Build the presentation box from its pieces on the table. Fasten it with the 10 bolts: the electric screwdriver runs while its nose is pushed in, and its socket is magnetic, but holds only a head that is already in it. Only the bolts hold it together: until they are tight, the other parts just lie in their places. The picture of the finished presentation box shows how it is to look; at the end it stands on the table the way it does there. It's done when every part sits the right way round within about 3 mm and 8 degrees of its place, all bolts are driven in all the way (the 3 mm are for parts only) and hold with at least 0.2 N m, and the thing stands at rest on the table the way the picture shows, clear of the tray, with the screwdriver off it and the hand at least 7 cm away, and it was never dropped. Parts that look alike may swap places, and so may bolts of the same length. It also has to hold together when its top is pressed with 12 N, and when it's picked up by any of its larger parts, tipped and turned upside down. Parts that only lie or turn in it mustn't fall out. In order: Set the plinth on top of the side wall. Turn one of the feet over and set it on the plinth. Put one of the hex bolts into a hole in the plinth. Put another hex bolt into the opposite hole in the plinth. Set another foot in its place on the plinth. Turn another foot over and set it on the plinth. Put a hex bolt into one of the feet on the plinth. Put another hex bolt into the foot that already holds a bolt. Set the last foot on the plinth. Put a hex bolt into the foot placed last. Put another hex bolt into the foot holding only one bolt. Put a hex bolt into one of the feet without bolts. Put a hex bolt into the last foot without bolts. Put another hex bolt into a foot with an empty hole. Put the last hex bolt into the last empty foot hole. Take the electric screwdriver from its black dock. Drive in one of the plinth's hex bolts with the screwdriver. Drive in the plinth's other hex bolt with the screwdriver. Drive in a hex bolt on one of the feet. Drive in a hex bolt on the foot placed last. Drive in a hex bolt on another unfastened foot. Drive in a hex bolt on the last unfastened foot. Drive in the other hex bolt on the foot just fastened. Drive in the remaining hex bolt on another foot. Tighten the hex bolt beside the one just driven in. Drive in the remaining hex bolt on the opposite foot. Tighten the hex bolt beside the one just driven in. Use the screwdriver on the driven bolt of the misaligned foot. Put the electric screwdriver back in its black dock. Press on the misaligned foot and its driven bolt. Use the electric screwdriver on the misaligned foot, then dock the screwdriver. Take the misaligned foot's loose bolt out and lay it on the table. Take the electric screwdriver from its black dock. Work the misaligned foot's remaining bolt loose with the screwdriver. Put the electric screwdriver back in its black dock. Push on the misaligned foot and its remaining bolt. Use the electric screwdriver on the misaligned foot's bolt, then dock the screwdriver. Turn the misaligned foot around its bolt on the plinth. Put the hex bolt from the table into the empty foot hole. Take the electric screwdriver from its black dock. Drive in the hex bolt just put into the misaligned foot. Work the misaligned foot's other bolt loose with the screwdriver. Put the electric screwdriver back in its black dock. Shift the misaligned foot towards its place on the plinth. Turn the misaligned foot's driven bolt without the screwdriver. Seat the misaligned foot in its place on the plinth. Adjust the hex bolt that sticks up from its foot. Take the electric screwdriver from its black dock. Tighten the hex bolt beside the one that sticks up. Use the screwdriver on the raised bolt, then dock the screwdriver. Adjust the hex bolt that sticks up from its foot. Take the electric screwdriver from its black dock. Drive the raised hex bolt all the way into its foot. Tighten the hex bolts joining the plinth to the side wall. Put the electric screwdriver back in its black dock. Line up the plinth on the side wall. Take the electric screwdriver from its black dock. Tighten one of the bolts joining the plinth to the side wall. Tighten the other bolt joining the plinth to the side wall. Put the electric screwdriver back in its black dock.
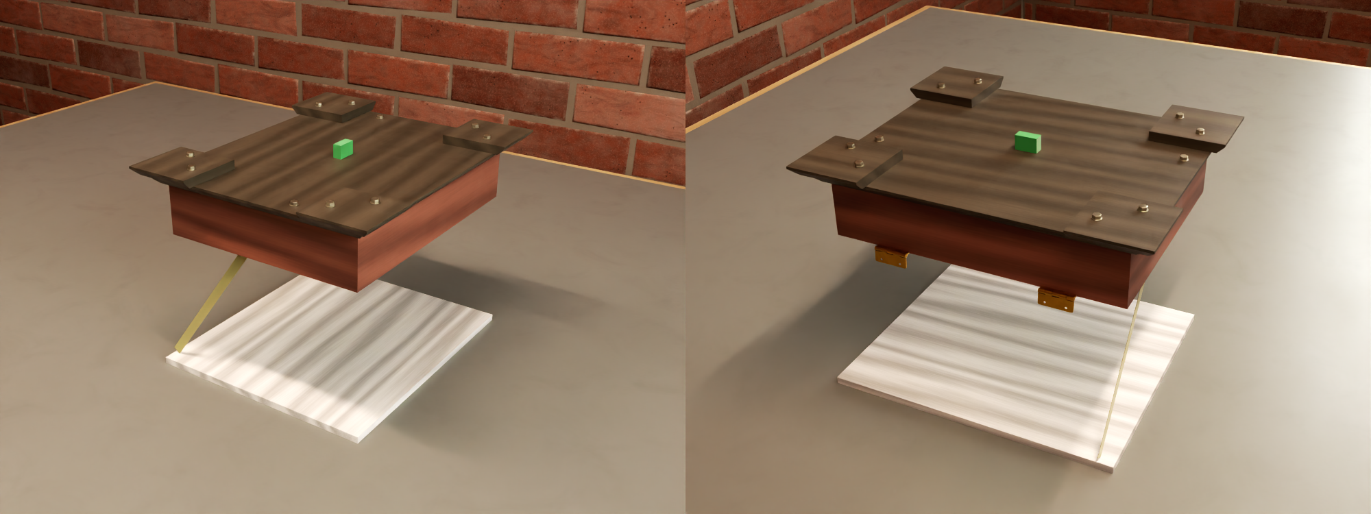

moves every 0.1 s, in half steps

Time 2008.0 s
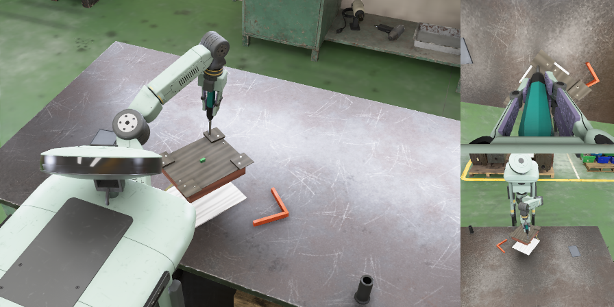C544 R478775599490599503595510470027e423749541

R502508502
hold
hold
R502510500
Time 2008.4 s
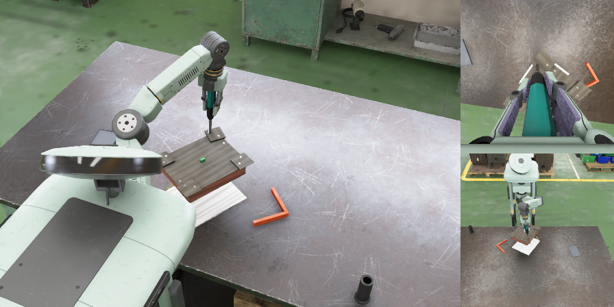C544 R478775599491600504595510469027e422749540

R500506500
hold
hold
hold
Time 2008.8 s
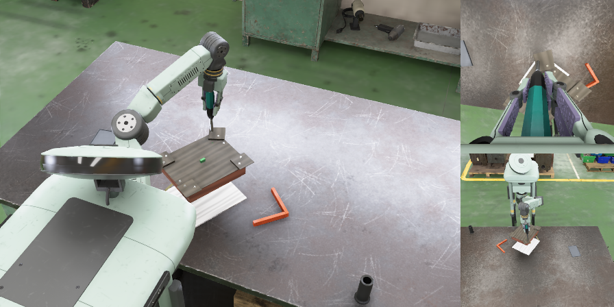C544 R478775600491600504594510468027e422749540

hold
hold
hold
hold
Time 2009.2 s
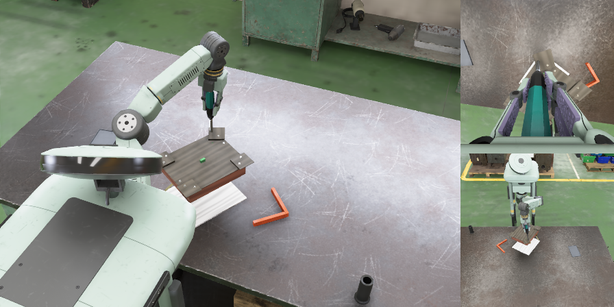C544 R478776599491600504594510468027e422749540

hold
hold
hold
hold
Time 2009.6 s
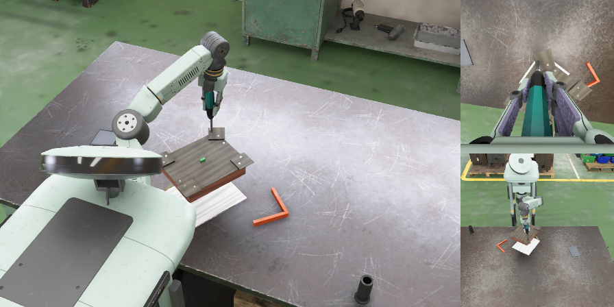C544 R478775599491600503594510468027e423749540

hold
hold
hold
hold
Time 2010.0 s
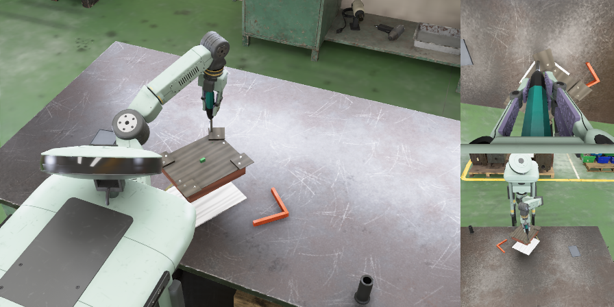C544 R478776599491600503594510468027e423749540

hold
hold
hold
hold
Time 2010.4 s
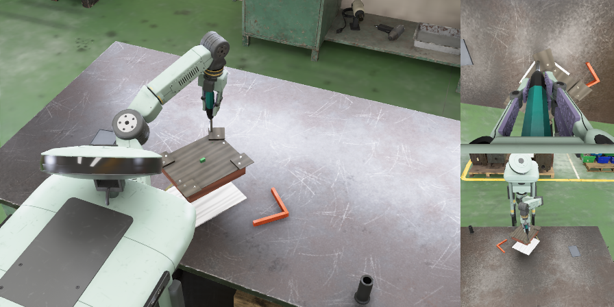C544 R478776599491600503594510468027e423749540

hold
R502498500
R502492500
R502496500498500498500
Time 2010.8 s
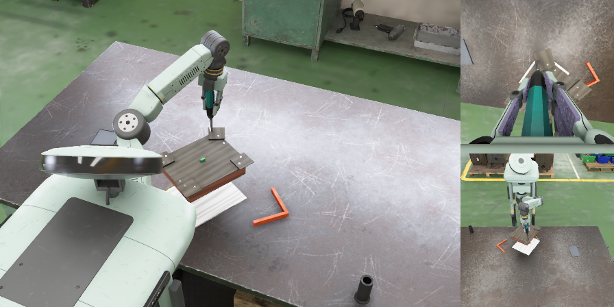C544 R478775599491600502594510468027e423749540

hold
hold
R502498500
hold
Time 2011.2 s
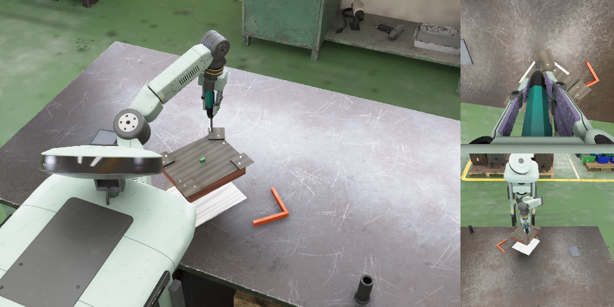C544 R478775599491600502594510468027e423749540

hold
hold
hold
hold
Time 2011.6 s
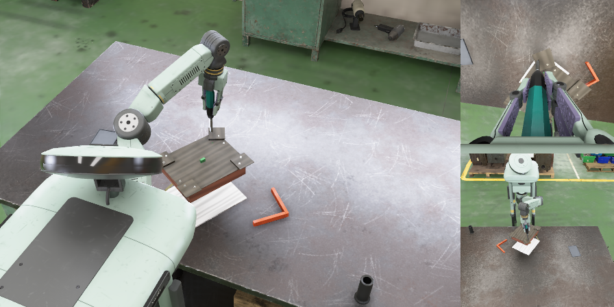C544 R478775599491600502594510468027e424749540

hold
hold
hold
hold
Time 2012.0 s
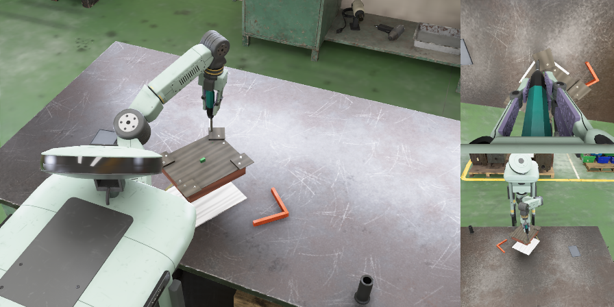C544 R478775599491600502594510468027e423749540

hold
hold
hold
hold
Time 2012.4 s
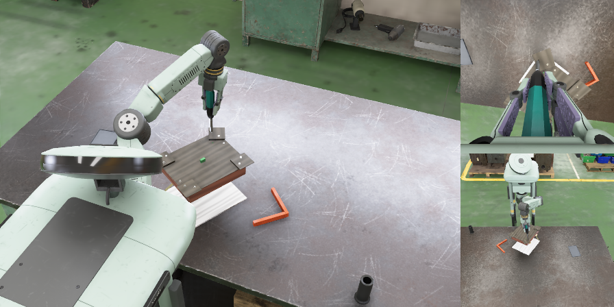C544 R479775599491600502594509468027e423749540

hold
hold
hold
hold
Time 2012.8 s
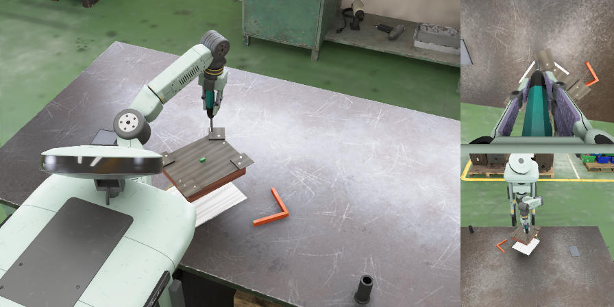C544 R478775599491600502594509468027e423749540

hold
hold
hold
hold
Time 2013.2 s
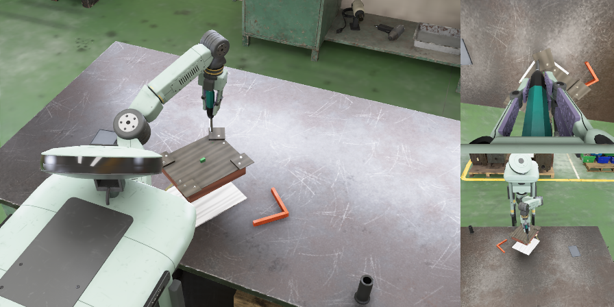C544 R478775599491600502594509468027e423749541

hold
hold
hold
hold
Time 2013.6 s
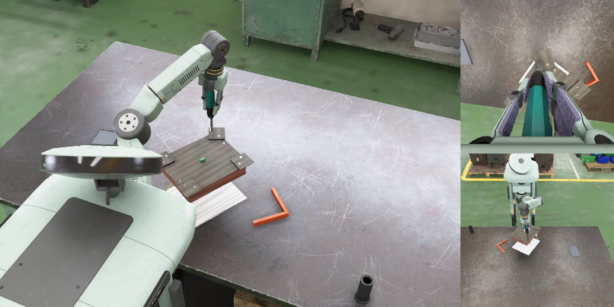C544 R479775599491600502594509468027e423749541

hold
hold
hold
hold
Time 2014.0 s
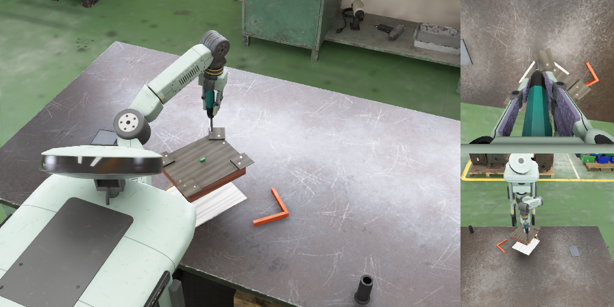C544 R479775599491600502594509468027e423749540

hold
hold
hold
hold
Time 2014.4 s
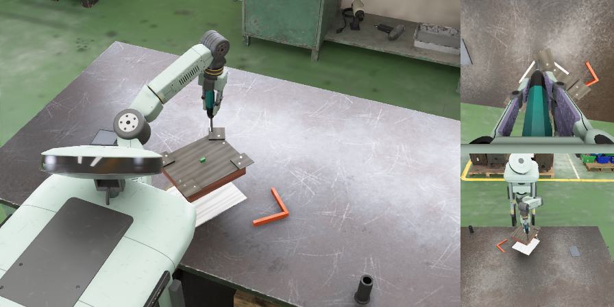C544 R479775599491600502594509468027e423749541

hold
hold
hold
hold
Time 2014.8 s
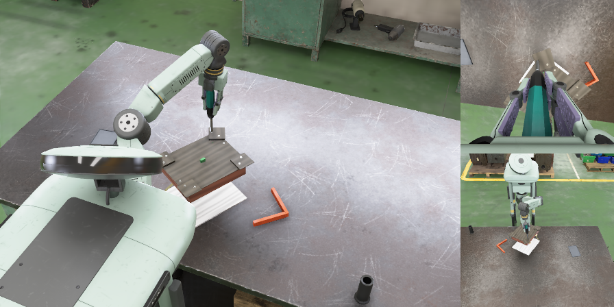C544 R479775599491600502594509468027e423749540

hold
hold
hold
hold
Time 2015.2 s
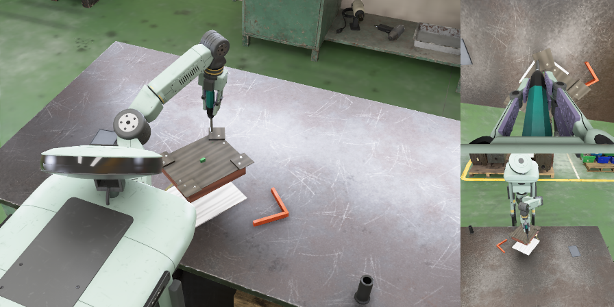C544 R479775599491600502594509468027e423749541

hold
hold
hold
hold
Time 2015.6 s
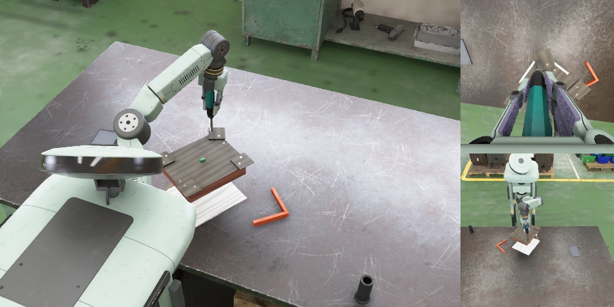C544 R479775599491600502594509468027e423749541

hold
hold
hold
hold
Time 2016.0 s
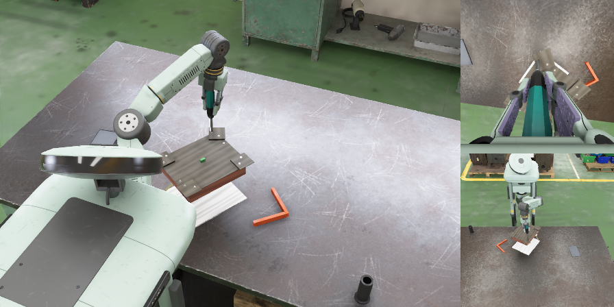C544 R479775599491600502594509468027e423749541

hold
hold
hold
hold
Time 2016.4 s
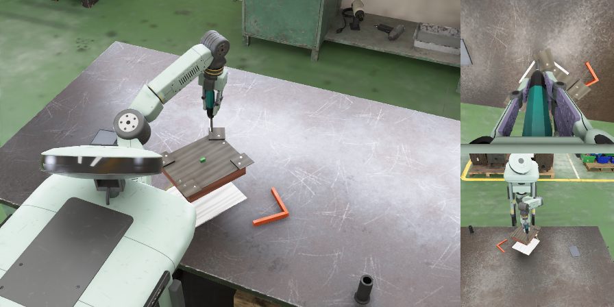C544 R479775599491600502594509468027e423749541

hold
hold
hold
hold
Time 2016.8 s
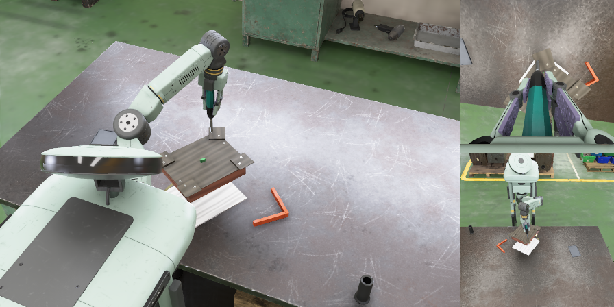C544 R479775599491600502594509468027e423749541

hold
hold
hold
hold
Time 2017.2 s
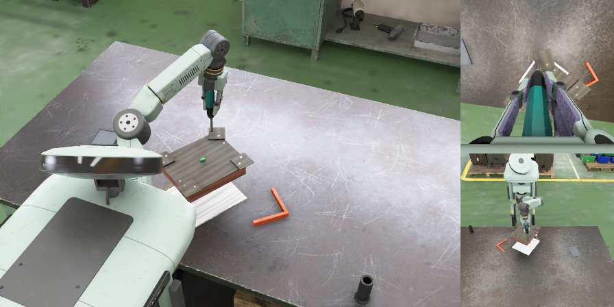C544 R479775599491600502594509468027e423749541

hold
hold
hold
hold
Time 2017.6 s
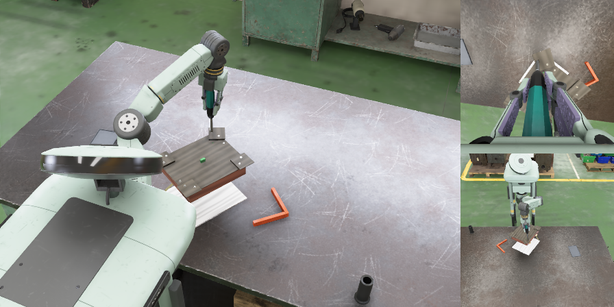C544 R479775599491600502594509468027e423749541

hold
hold
hold
hold
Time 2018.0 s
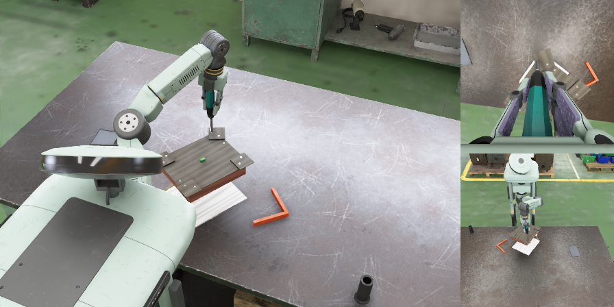C544 R479775599491600502594509468027e423749541

hold
hold
hold
hold
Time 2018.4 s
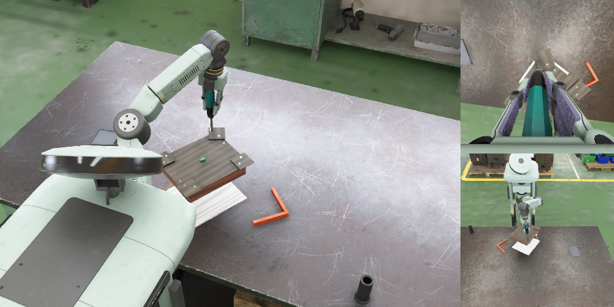C544 R479775599491600502594509468027e423749541

hold
hold
hold
hold
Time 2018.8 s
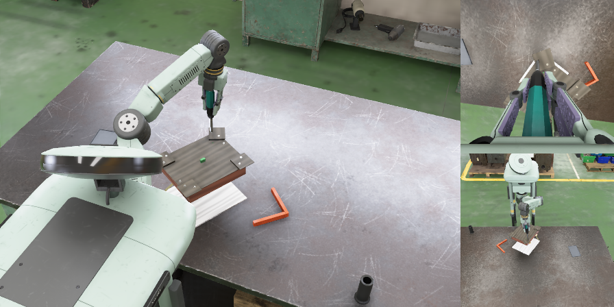C544 R479775599491600502594509468027e423749541

hold
hold
hold
hold
